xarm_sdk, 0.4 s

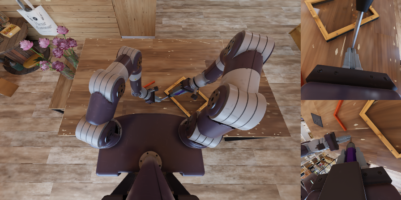R 334 -172 215, 0 56 -83, 0 -83 -56, 31. L 333 -65 77, 0 -68 -73, -100 0 0, 2. Base. Head 0 68. Camera 0 -2 905, 37 0 -93, 0 -100 0
right.set_servo_cartesian([333.6, -172.3, 214.5, -145.9, -0.1, -0.2])
right.set_gripper_position(284)
left.set_servo_cartesian([332.9, -65.0, 77.3, 179.9, -42.8, -89.9])
left.set_gripper_position(14)
base.move(0.0, 0.0, 0.0)
head.move(-0.1, 67.9)

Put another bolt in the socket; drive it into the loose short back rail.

right.set_servo_cartesian([333.0, -171.8, 214.7, -146.2, -7.4, 10.7])
right.set_gripper_position(3)
left.set_servo_cartesian([332.9, -65.3, 78.0, 179.9, -42.9, -89.9])
left.set_gripper_position(0)
